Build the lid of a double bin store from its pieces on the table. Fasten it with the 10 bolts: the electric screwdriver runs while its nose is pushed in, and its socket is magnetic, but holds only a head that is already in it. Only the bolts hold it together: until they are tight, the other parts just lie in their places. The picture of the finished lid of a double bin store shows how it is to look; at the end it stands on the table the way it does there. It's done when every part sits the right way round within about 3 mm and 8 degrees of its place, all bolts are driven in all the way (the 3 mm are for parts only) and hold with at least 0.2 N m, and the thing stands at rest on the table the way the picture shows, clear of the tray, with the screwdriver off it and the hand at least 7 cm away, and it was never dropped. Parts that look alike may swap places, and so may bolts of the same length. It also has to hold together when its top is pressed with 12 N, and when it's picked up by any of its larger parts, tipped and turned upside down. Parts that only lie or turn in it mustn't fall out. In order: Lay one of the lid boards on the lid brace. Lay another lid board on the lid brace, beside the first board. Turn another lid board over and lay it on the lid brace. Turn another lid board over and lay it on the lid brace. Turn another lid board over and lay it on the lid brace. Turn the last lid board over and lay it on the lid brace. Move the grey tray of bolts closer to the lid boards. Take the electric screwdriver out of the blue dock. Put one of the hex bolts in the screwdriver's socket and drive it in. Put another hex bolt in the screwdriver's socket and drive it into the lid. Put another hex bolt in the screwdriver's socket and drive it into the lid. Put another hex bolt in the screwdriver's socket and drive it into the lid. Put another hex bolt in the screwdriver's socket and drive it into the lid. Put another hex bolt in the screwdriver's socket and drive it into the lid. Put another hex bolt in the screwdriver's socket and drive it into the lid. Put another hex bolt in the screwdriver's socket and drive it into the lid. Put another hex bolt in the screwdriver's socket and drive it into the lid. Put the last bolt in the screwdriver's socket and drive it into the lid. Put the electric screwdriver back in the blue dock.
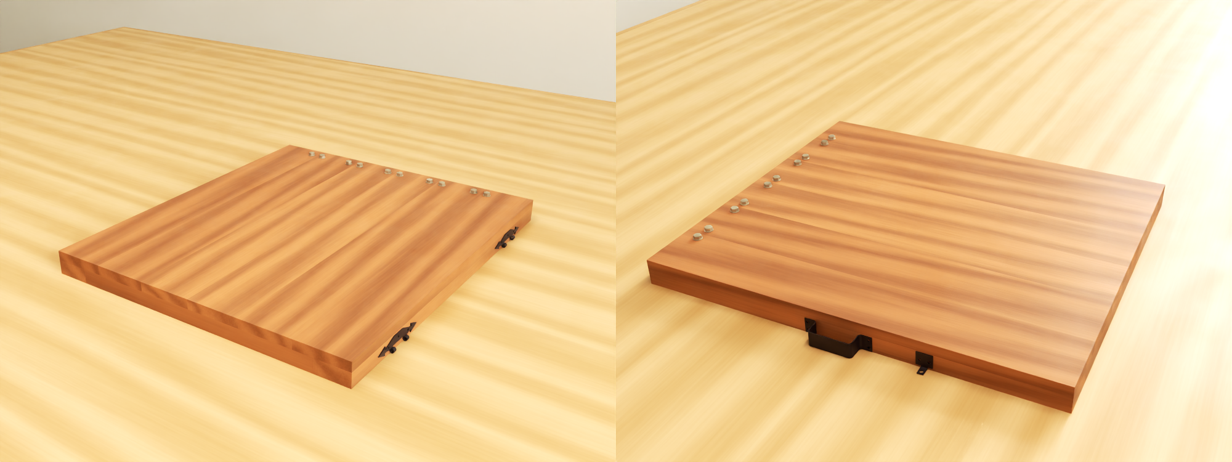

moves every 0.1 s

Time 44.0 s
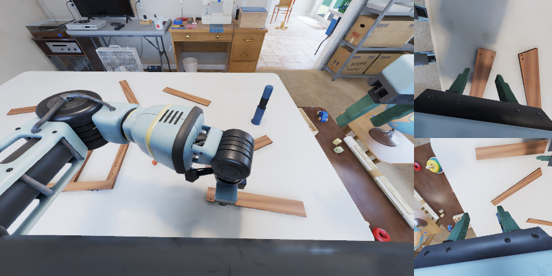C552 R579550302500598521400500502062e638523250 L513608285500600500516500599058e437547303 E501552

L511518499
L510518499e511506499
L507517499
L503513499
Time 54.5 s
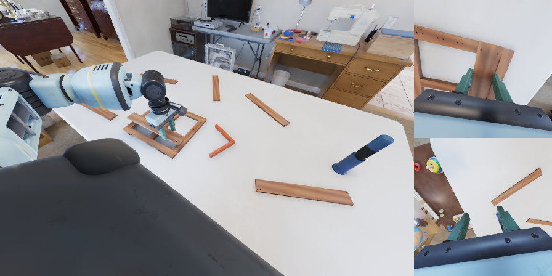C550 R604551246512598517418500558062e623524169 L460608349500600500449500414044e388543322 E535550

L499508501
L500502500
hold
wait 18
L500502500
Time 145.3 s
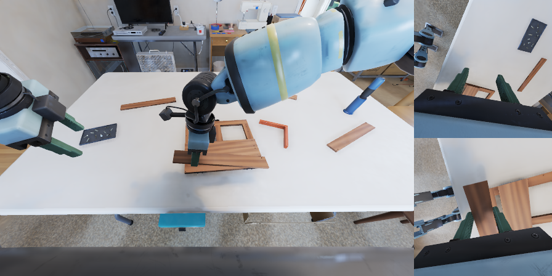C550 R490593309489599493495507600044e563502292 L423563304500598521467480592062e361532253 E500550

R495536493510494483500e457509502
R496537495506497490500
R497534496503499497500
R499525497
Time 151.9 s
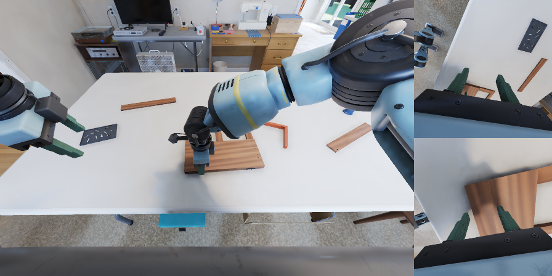C550 R494616317498600499491500600063e555516297 L423564304500598521467481592062e361532253 E500550

R499472499
R497460498
R495453498
R493450499e504473488
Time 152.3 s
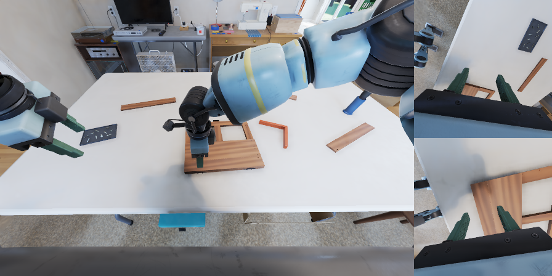C550 R493599317498600500491500600063e558507295 L423564304501598521467481592062e361532253 E500550

R493455499500500500500
R493462499
R494472500
R496482500
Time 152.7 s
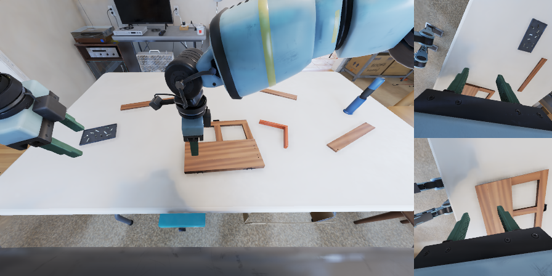C550 R490582316498600500491500600063e558499291 L423563304501598521467480592062e361532253 E500550

R498491500
hold
hold
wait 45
R501499500
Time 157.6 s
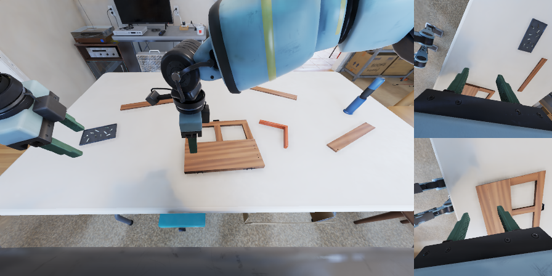C550 R490579316498600500491500600063e558498290 L423563304500598521467481592062e361532253 E500550

R509498499501501500500
R519496497e521496499
R530493496501502500500e534499499
R539492495502503500500e544503498
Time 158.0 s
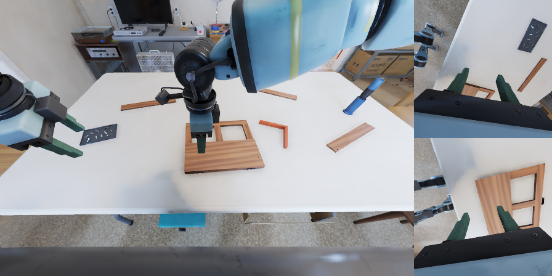C550 R498578315498600501493498600063e567497290 L423564304501598521467481592062e361532253 E500550

R545492494502503500500
R546492493503504500500e550504491
R547493492503504499500e553511491
R548493492503504499500e551512486
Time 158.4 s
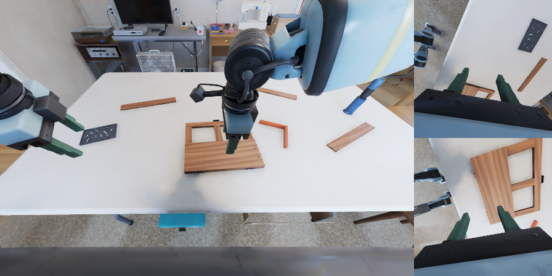C550 R518574312498600506499494600063e590500286 L423564304501598521467480592062e361532253 E500550

R548491494504505499500e550512482
R548490494504505499500
R548489494503505500500e547515476
R548490493503505500500e546521473
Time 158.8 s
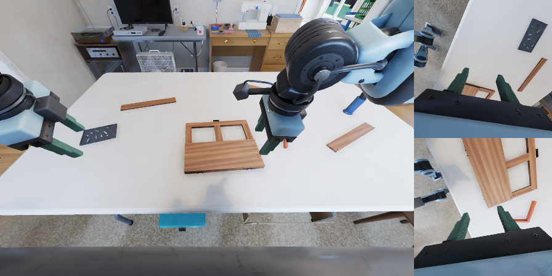C550 R539570309499599512506488599063e612505276 L423564304501598521467481592062e361532253 E500550

R547491493504505500500e542522470
R547491492504505500500e539522468
R547490493503504500500
R546492494502503500500
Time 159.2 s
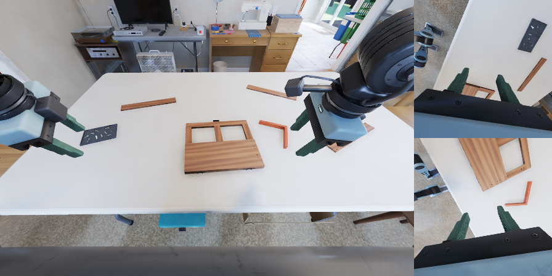C550 R560566306499598518513482597063e629515261 L423564305501598521467480592062e360532253 E500550

R540495494502503499500e524522469
R533495494502503499500
R524496496
R515496498
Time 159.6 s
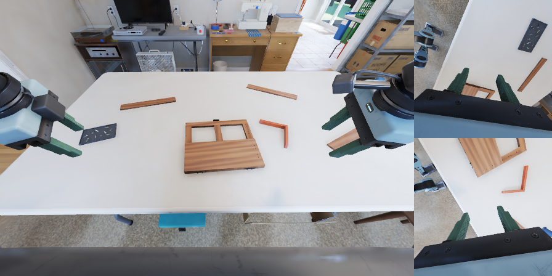C550 R575563303500598521517479596063e638522249 L423563304501598521467480592062e361532253 E500550

R508499499
hold
hold
hold
hold
